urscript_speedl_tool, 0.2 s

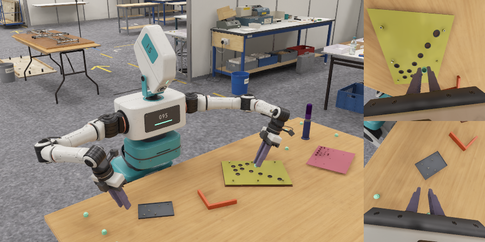R -238 823 1157, 29 93 22, 81 -11 -57, 26. L 345 846 1505, -39 92 -10, 17 -4 -98, 19. Base. Camera 925, -1 38 92, 100 2 0

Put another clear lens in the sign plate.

speedl(in_tool([-0.162, -0.079, -0.024, 0.23, -0.60, -0.20]), a=5) # right
rq_move(204) # right
speedl(in_tool([0.119, -0.036, 0.044, 0.18, 0.36, 0.09]), a=5) # left
rq_move(255) # left
set_base([0.000, 0.000, 0.00])
